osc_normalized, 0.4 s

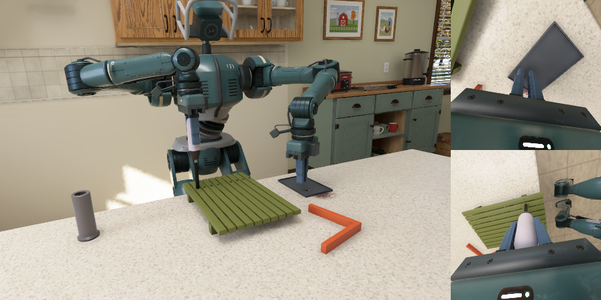R 425 -187 184, 0 0 -100, -100 0 0, 33. L 513 110 41, 0 -1 -100, -45 89 0, 10. Base. Camera 1165 -380 343, -90 35 -25, 37 93 -5

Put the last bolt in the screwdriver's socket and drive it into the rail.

[0.000, 0.000, 0.000, 0.000, 0.000, 0.000, 1.00, 0.017, 0.002, -0.007, 0.000, -0.001, 0.027, 0.82, 0.000, 0.000, 0.000]
